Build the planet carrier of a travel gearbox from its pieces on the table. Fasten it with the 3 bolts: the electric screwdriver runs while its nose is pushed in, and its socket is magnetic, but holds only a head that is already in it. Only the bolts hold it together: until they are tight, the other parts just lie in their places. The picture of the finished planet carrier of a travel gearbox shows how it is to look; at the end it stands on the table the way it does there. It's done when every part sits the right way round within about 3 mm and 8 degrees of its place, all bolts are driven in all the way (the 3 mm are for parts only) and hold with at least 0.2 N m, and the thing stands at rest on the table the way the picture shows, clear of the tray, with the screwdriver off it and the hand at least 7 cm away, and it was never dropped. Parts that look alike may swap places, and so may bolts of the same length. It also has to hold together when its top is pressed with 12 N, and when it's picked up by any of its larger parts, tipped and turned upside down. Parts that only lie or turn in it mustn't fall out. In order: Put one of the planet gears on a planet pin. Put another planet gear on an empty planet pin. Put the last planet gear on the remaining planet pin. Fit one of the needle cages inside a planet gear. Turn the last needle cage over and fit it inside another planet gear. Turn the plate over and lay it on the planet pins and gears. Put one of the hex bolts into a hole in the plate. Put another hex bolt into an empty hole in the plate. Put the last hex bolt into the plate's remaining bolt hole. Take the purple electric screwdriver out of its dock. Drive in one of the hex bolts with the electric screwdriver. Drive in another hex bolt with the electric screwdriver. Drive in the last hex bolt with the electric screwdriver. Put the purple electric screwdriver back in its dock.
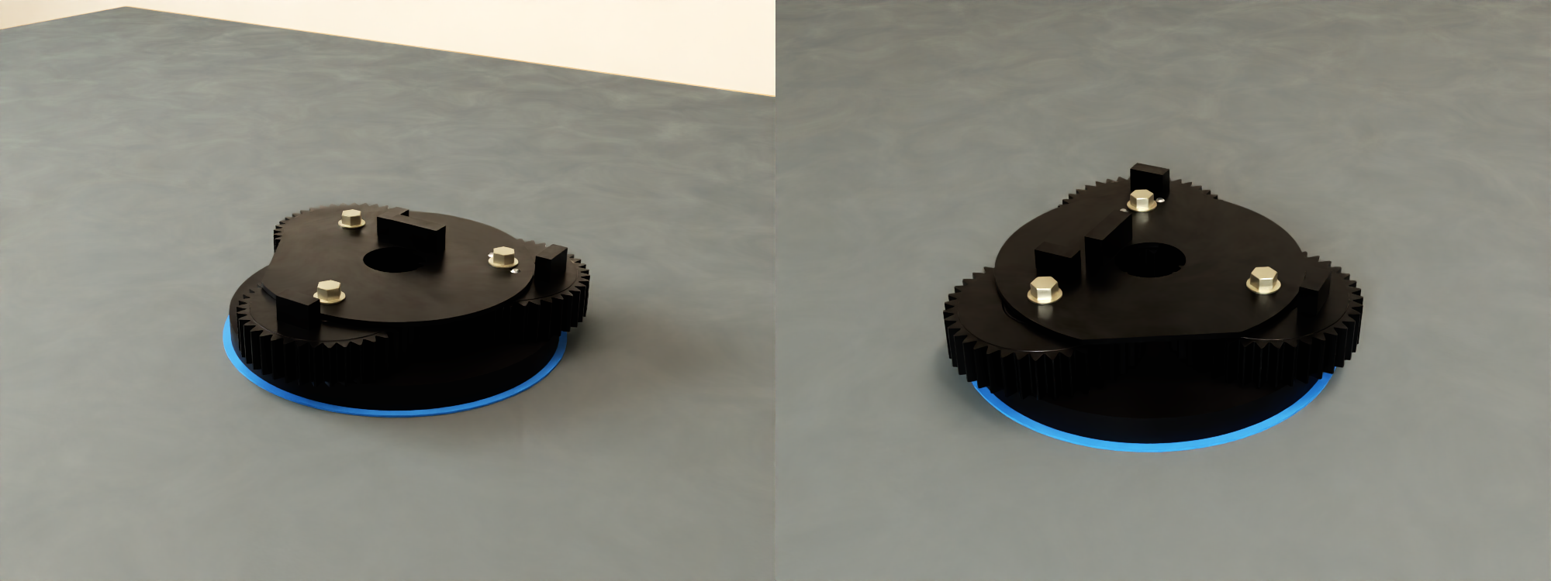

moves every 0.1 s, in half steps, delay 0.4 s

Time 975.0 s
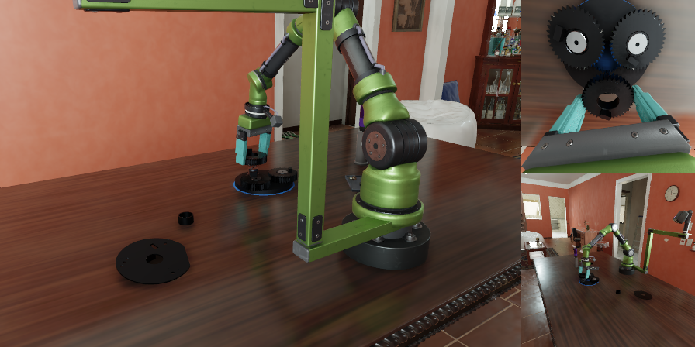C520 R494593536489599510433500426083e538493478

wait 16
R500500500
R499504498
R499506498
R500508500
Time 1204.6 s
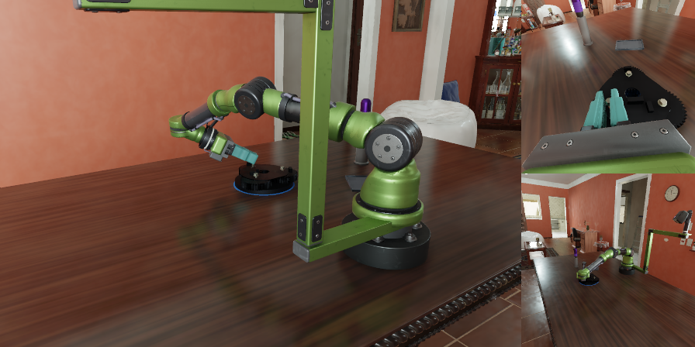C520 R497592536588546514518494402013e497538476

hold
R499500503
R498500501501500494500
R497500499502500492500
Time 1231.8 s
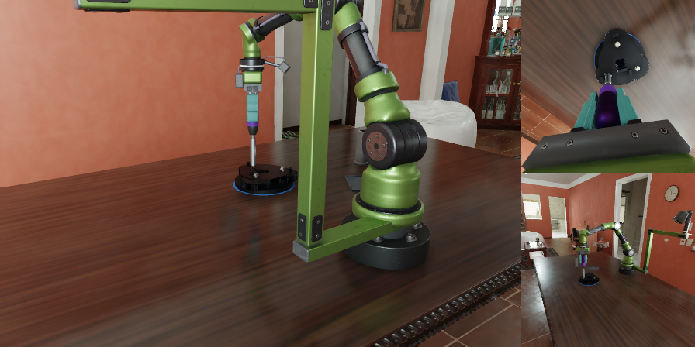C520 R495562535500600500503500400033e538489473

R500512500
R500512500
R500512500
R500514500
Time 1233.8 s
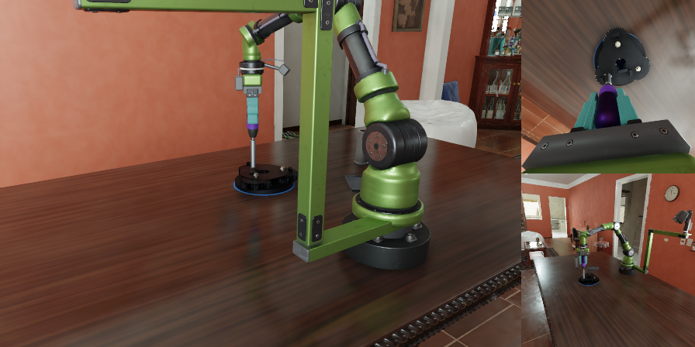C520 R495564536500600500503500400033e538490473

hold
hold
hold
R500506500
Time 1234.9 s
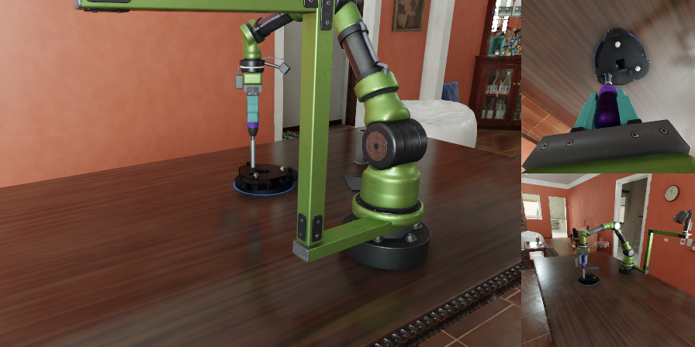C520 R495562535500600501503501400033e538489473

R508486422
R506492431
R503494447
R502494467
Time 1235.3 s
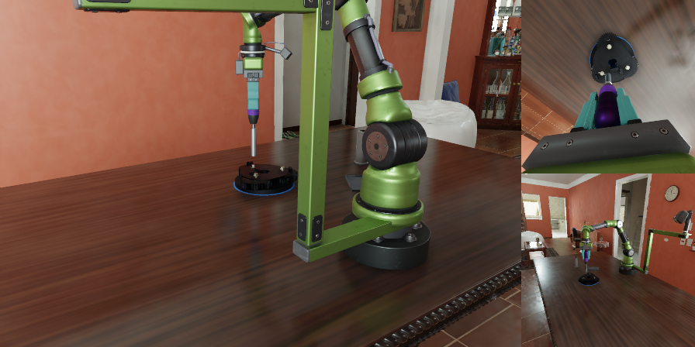C520 R496553528500600501503501400033e541485467

R501496480
hold
R501498497
hold
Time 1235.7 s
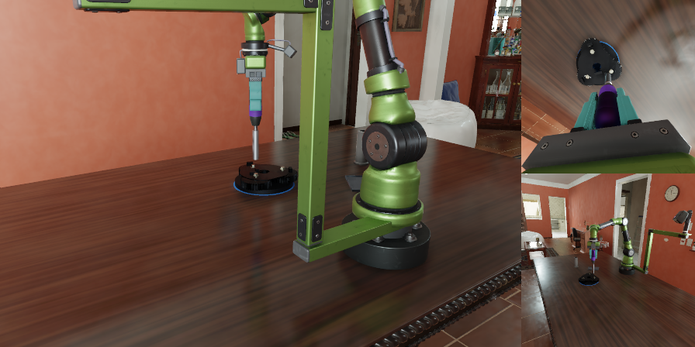C520 R497551514500600500503500400033e546479455

hold
hold
hold
hold
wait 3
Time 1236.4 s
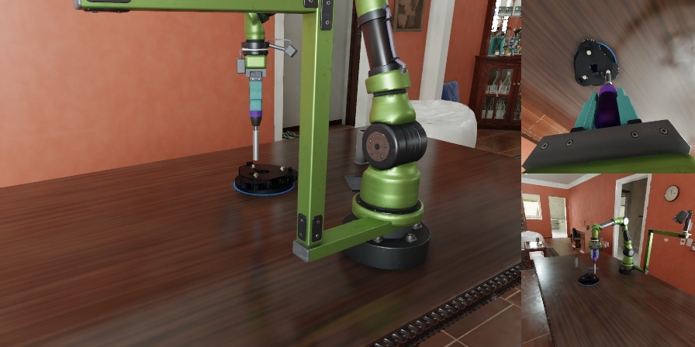C520 R497551513500600500503500400033e547479454

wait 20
R500500500
R500506500
R500514500
R500526500
R499532498
R499526498
R500516500
R500512500
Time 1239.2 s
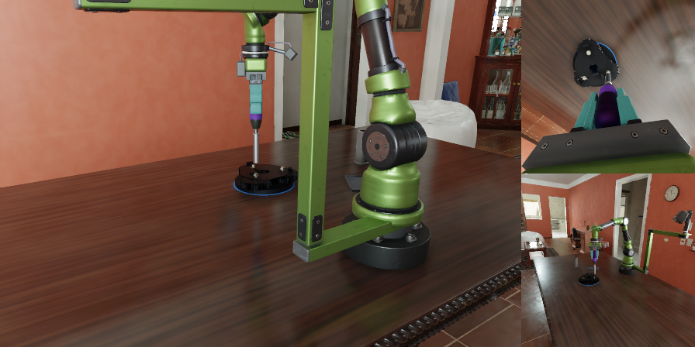C520 R497554513500600500503500400033e546479455

R500508500
R500506500
R500506500
R500506500
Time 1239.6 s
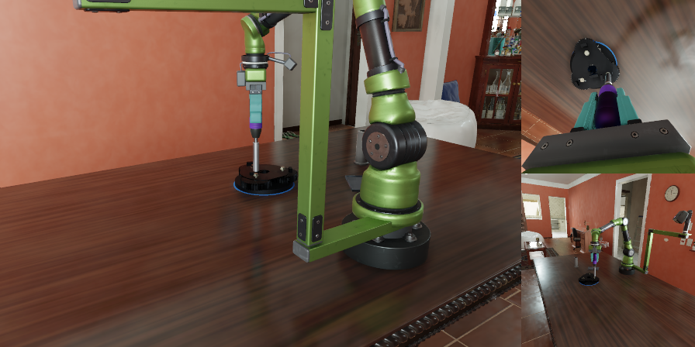C520 R497559512500600500503500400033e546479456

R500506500
R500508500
R500510500
R500510500
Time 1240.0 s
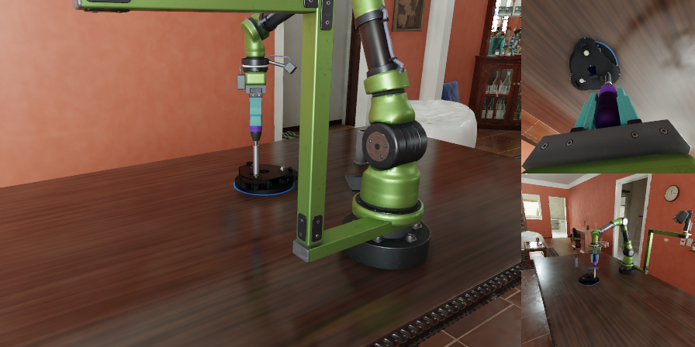C520 R497561513500600500503500400033e545480456

R502510499
R502510499
hold
R500508500
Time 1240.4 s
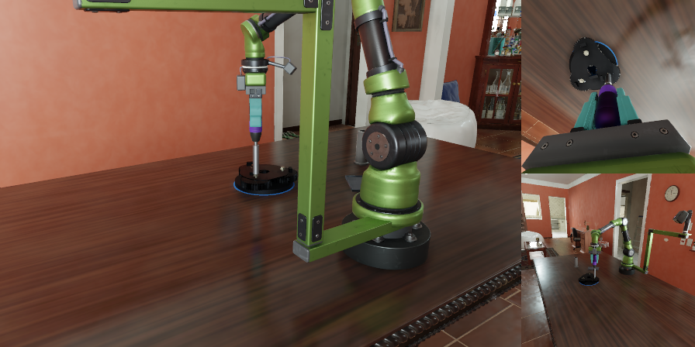C520 R497561513500600500503500400033e545480456

R500508500
hold
R502508499
R502510499
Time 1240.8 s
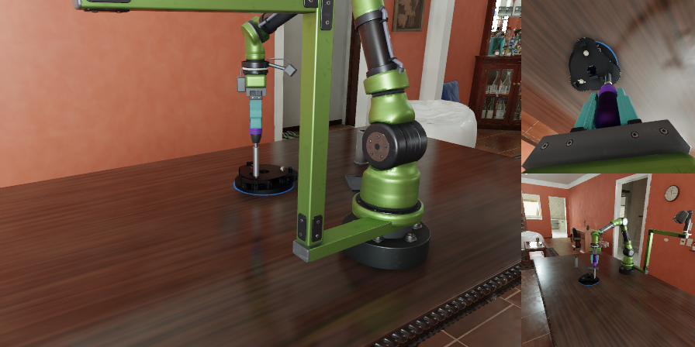C520 R497562513500600500503500400033e545480457

hold
R500510500
hold
R502510499
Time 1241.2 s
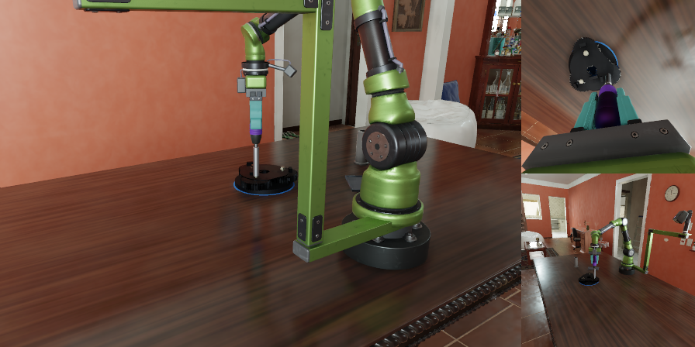C520 R497563513500600500503500400033e545480457

R502510499
R502510499
R500512500
hold
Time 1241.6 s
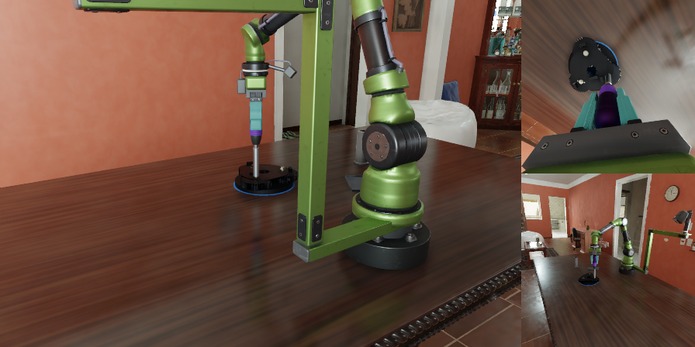C520 R497564513500600500503500400033e545480457

R502512499
R502512499
R502512499
hold
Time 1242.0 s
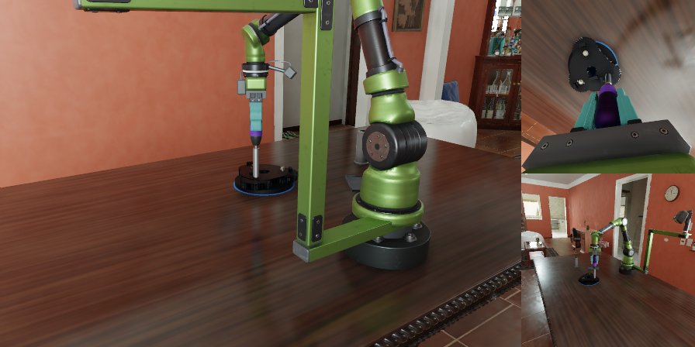C520 R497564513500600500503500400033e545480457

hold
hold
hold
hold
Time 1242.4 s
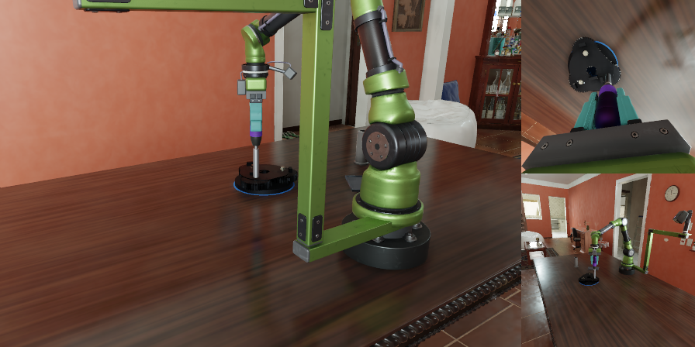C520 R497564513500600500503500400033e545480457

R502510499500500500500
hold
hold
hold
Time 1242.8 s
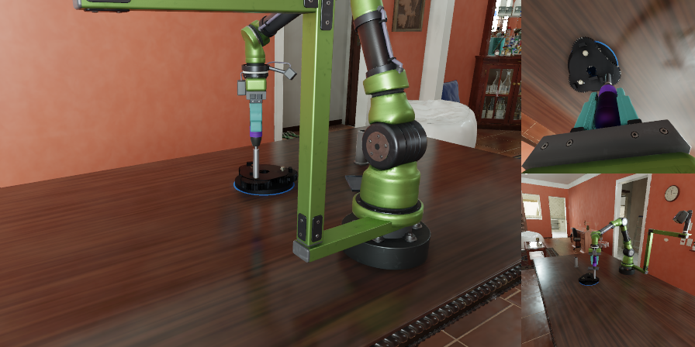C520 R497564513500600500504500400033e545480457

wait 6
R500506500
R502498499
R502486499
R502468499
R507450503
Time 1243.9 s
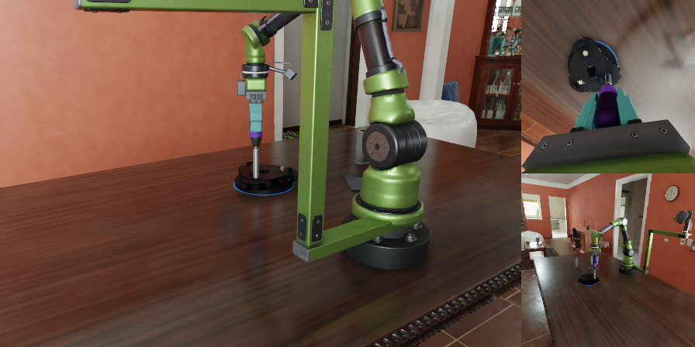C520 R497564513500600500504500400033e545480457

R522448514
R538458528
R557472541
R563486544
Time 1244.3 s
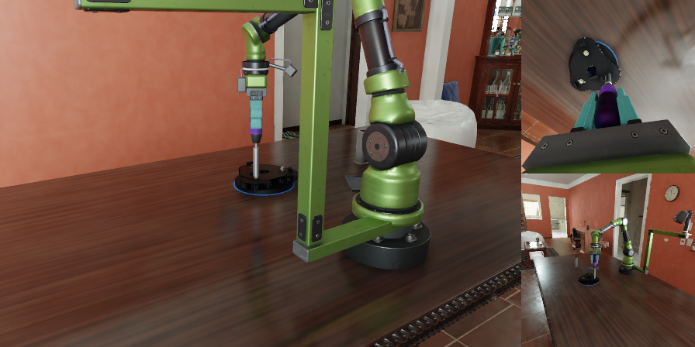C520 R497561513500600500503500400033e545480456

R556492540
R542494530
R529496522
R516498513
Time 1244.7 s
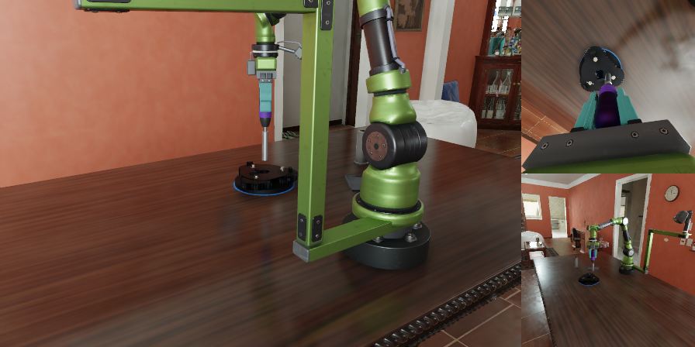C520 R505552518500600500504500400033e548479455

hold
hold
hold
hold
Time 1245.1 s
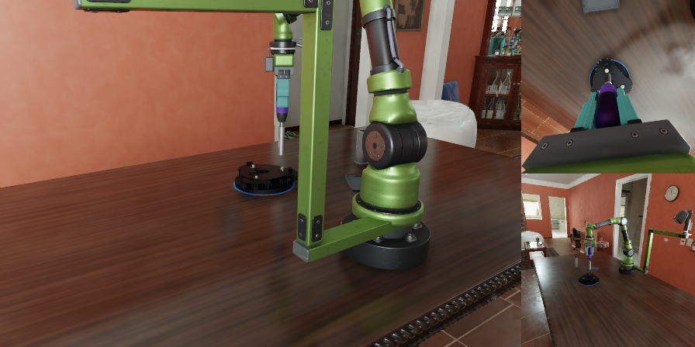C520 R515551525500600500503500400033e550479457

hold
hold
hold
hold
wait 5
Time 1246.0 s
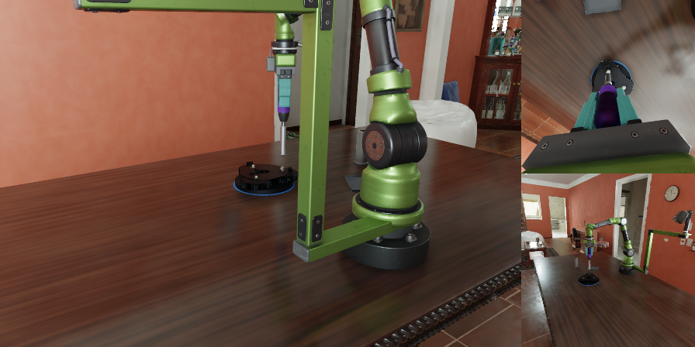C520 R516551526500600500503500400033e550479457

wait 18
R500504500
R500514500
R499526498
R499534498
R499528498
R500518500
R500510500
R500508500
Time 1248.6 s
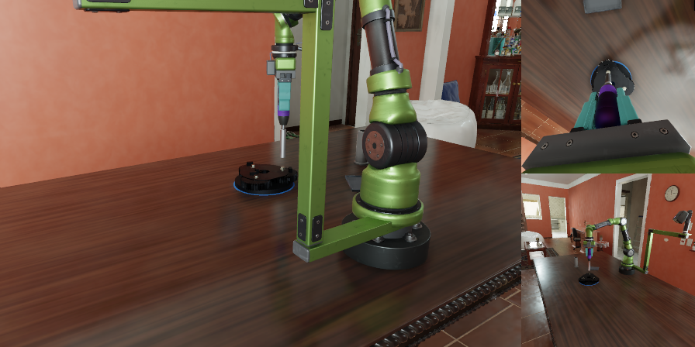C520 R516554526500600500503500400033e550479458

R500506500
R500506500
R500506500
R502506499
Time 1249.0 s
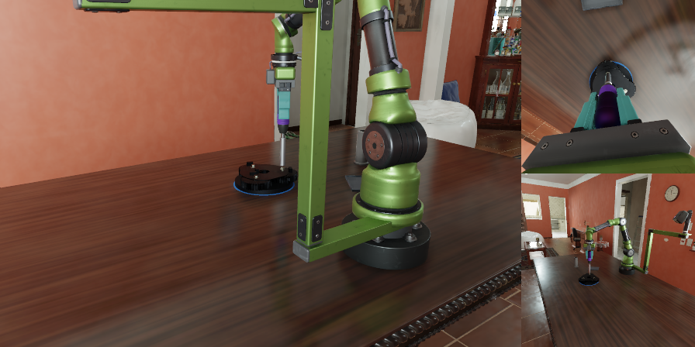C520 R515560526500600500503500400033e549480459

R502508499
R500510500
R500510500
R500510500
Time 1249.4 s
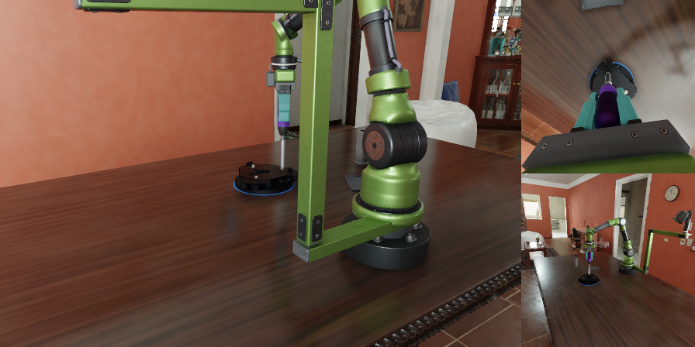C520 R516561526500600501503501400033e549480459

hold
R498510497
R497512499
hold
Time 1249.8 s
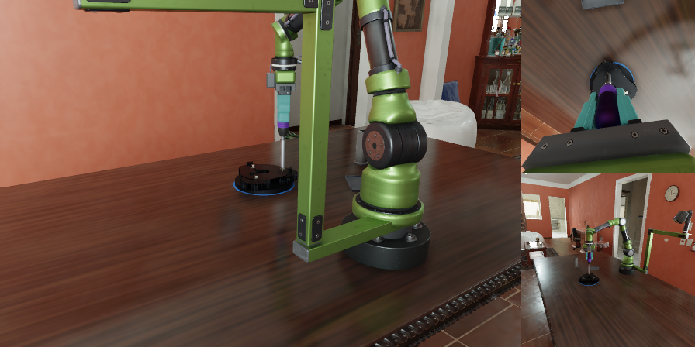C520 R516561526500600501504501400033e549480460

R498514497
hold
R498516501
R501518502
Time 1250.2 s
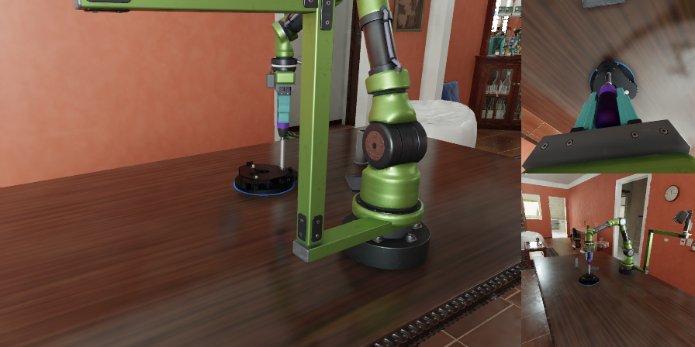C520 R516562527501600501503501400033e549480460

hold
R500508500
R500510500
R500512500
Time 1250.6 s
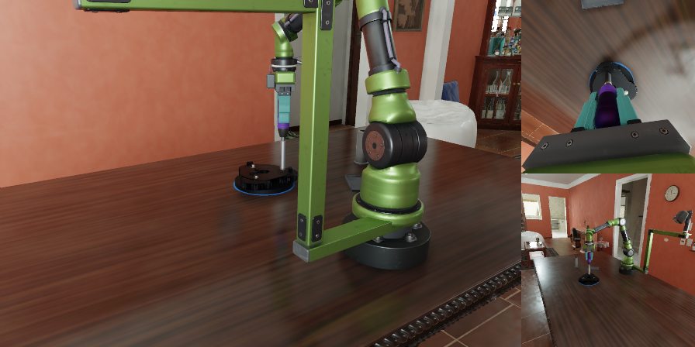C520 R516563526500600500504500400032e549480461

hold
R500512500
R499514498
hold
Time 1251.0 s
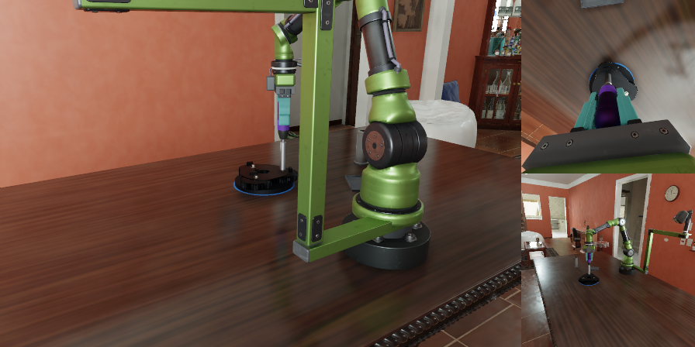C520 R516563526500600500504500400032e549481461

R500514500
R500514500
hold
hold
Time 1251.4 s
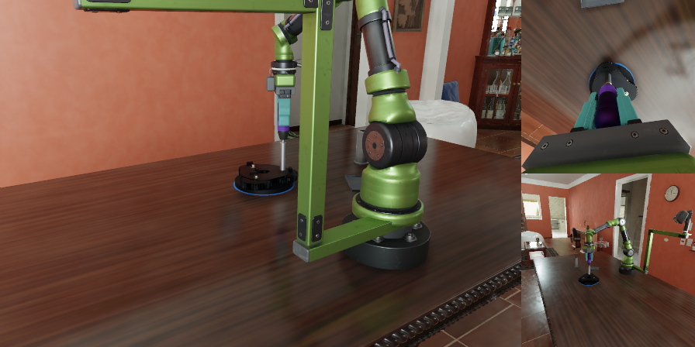C520 R516564526500600500503500400032e549481461

hold
hold
hold
hold
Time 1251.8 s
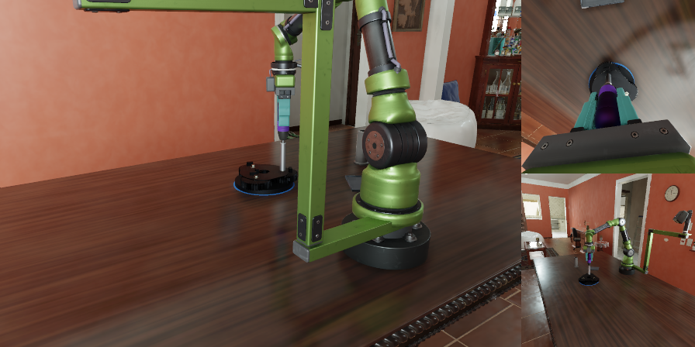C520 R516564526500600500504500400032e549481461

hold
hold
hold
hold
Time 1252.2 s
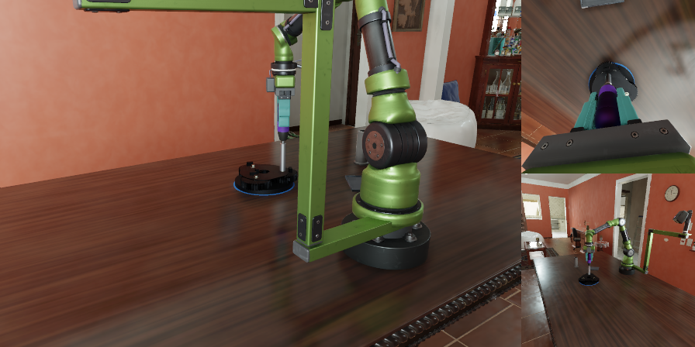C520 R516564526500600500504500400032e549481461

hold
hold
hold
hold
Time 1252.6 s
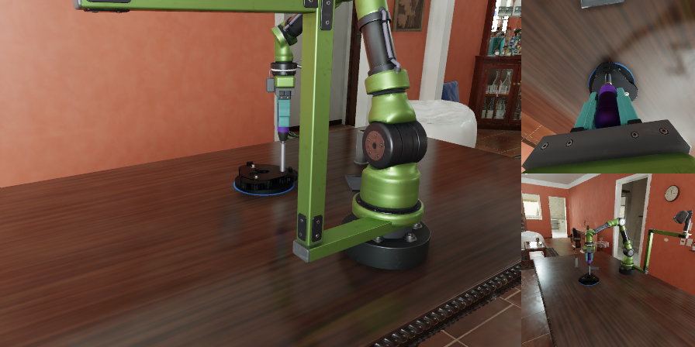C520 R516564526500600500504500400032e549481461

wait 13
R500502500
R500490500
R504468502
R509444506
R531436520503500501500
R559448538
R578462549503500501500
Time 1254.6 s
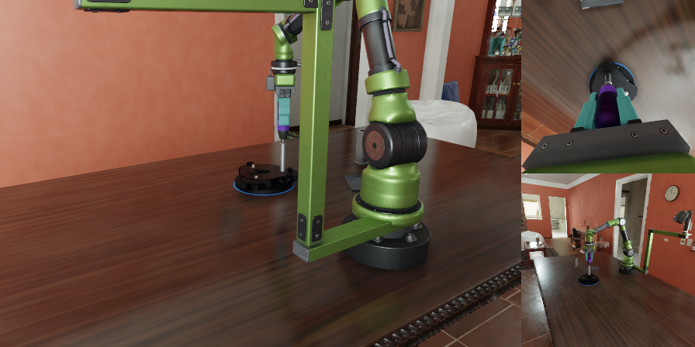C520 R516561526500600500504500400032e549480460

R586472553503500498500
R587478555505500497500
R588480556506500498500
R590482555
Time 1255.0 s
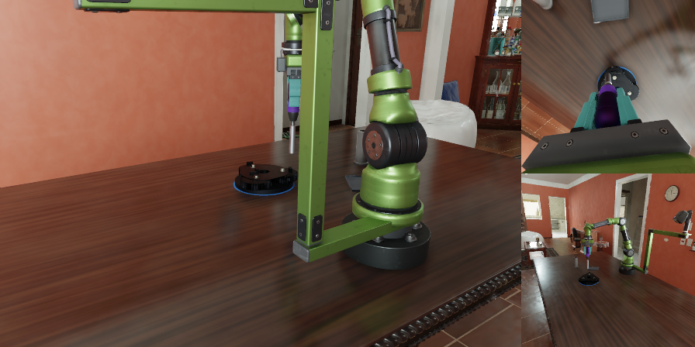C520 R527550533499600502504502400032e552480460

R590482555504500499500
R590482555506500498500
R590484555506500498500
R589488554504500499500
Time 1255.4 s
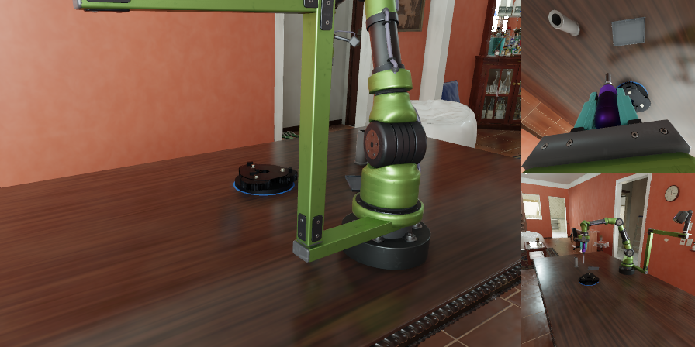C520 R544546544501600505504505400032e555481464

R589490554504500499500
R578492549504500499500
R566496540504500499500
R545500528
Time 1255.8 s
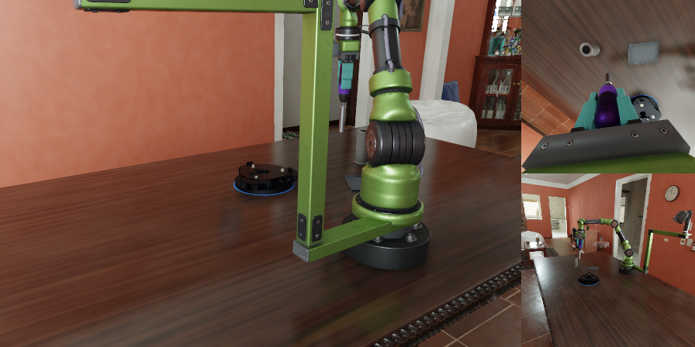C520 R564543557501600508504508400032e559485473

R526504517
R511502509502500499500
hold
hold
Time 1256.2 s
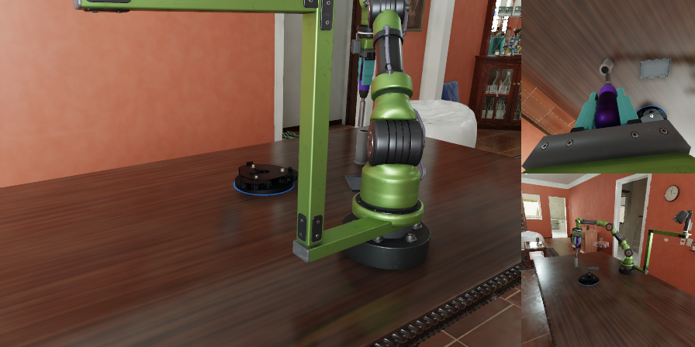C520 R580542566501599510504510401032e566493483

hold
hold
hold
hold
hold
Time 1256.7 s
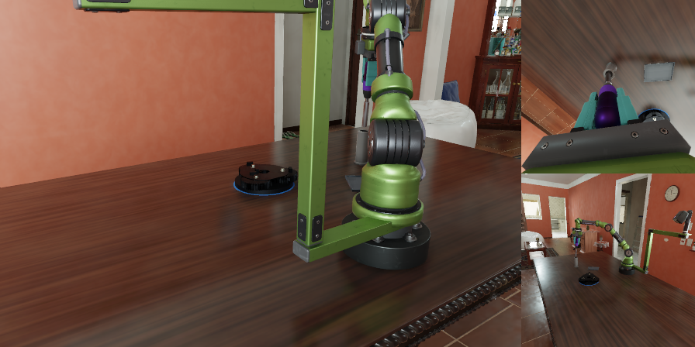C520 R582542568501599511504511401032e567495486

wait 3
R500500500
R500508500
R498518501
R498530501
R500542500
R501552502497500499500
R503556508493500500500
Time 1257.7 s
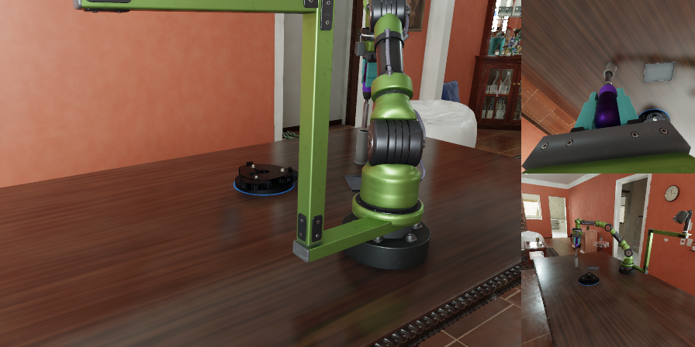C520 R582544568501599511504511401032e567495486

R502558513489500502500
R503556515489500502500
R501546512491500501500
R500534507496500501500
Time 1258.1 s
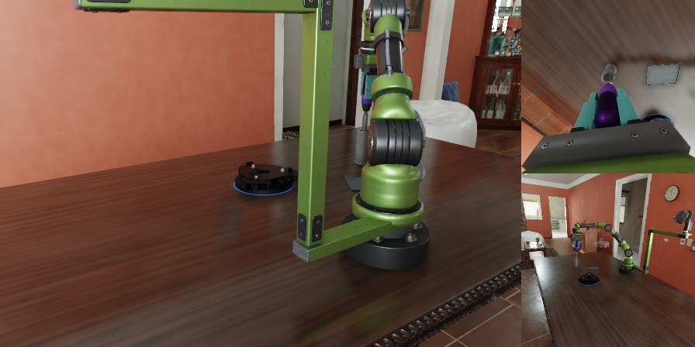C520 R582554569502600509504509401032e567495486

R499526503498500501500
R500522500498500501500
R500518500497500499500
R501516502
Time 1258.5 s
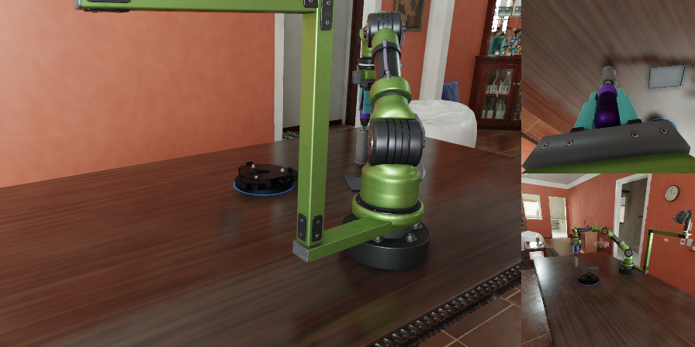C520 R583566572500600502504502400032e569504494

hold
hold
hold
R501500502500500500500
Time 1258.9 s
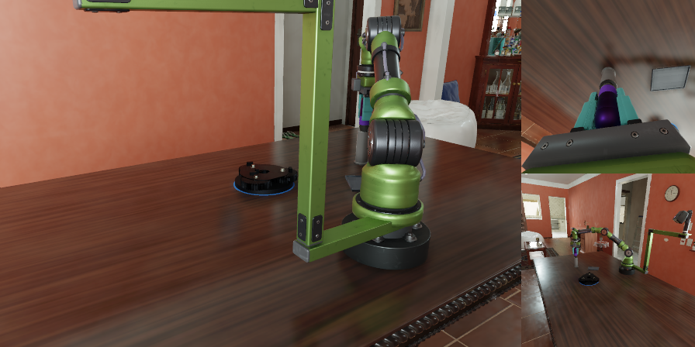C520 R583571572500600500504500400032e569506495

hold
hold
hold
R501500502502500499528
hold
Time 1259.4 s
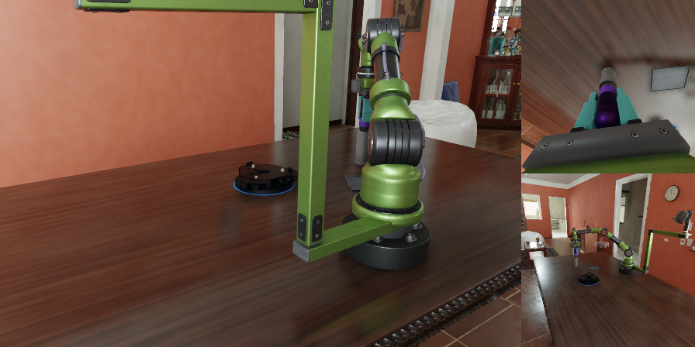C520 R583571572500600500504500400032e569506496

hold
hold
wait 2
R499498498
R499488498
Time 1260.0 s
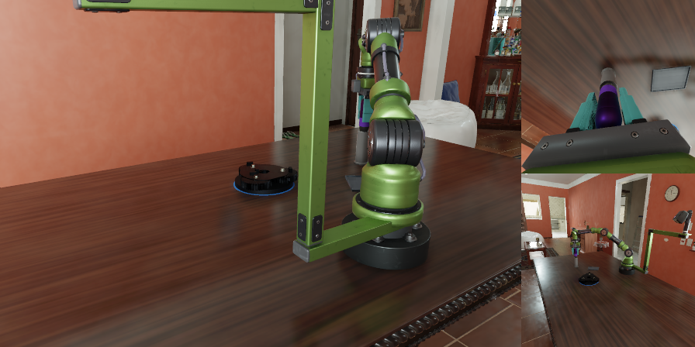C520 R583571572500600500504500400055e569506496

R500472500
R500450500
R498432497
R497416488
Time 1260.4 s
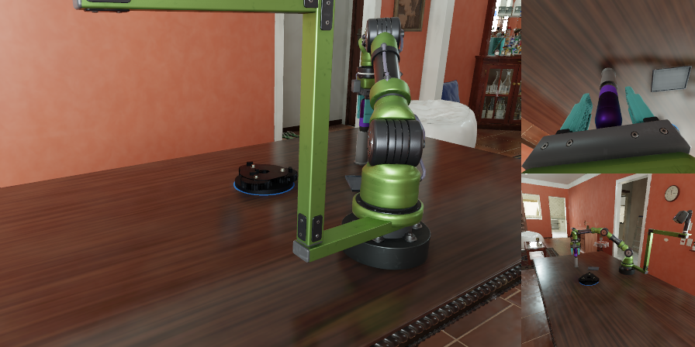C520 R583571572500600500504500400060e569506495

R496416476
R494440456
R491468443498500501500
R490486453
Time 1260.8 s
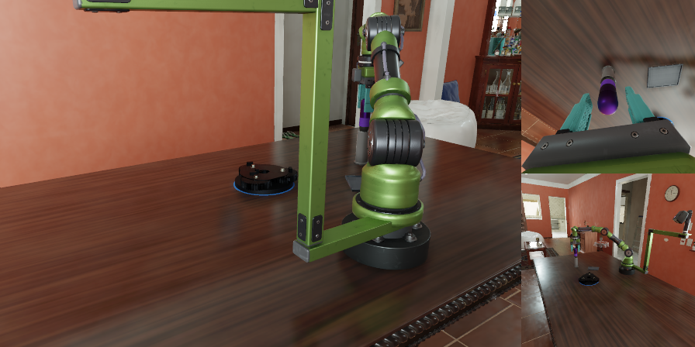C520 R582559571500600500504500400060e568504494

R494494473
R498496489500500500500
hold
hold
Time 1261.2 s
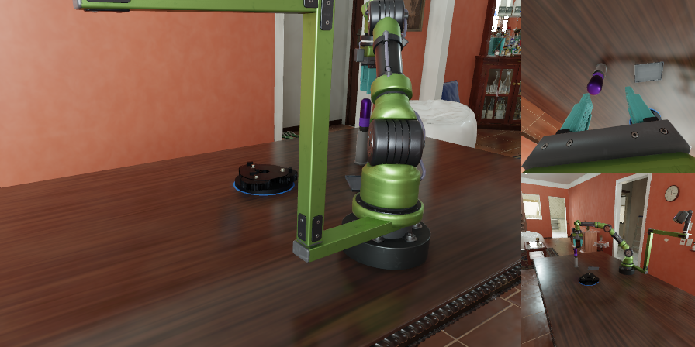C520 R581547561500600500504500400060e567494484

hold
hold
hold
hold
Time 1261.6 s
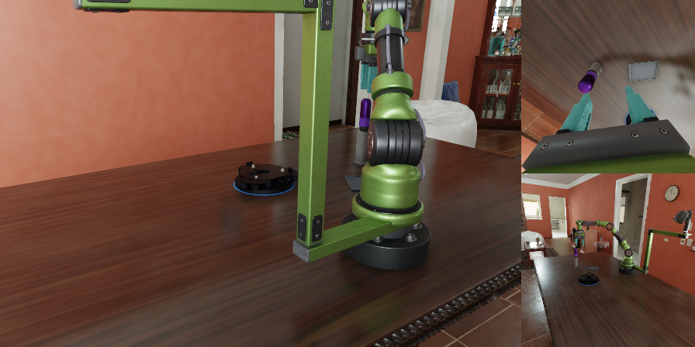C520 R581546559500600500504500400060e566492483

hold
hold
hold
hold
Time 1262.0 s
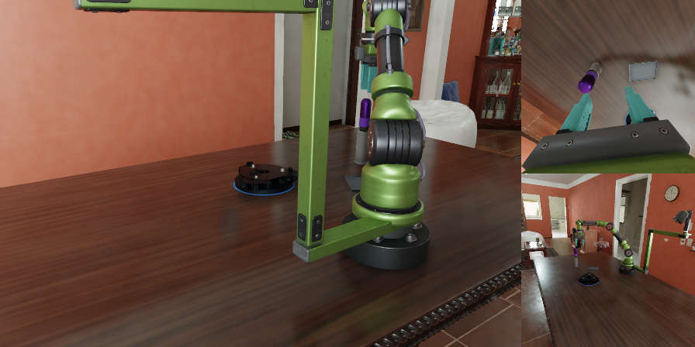C520 R581546559500600500504500400060e567492483

hold
hold
hold
hold
